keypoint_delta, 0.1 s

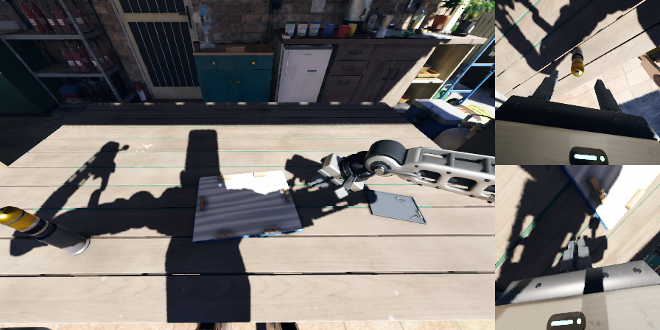R 223 428 323, -32 88 36, -82 -44 36, 6. L -457 238 145, 0 100 0, 71 0 -70, 68. Base. Head 1 47. Camera 479, 0 73 68, 100 0 0

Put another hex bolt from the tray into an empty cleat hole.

R443501502513490529519498518 L500500500 E500500
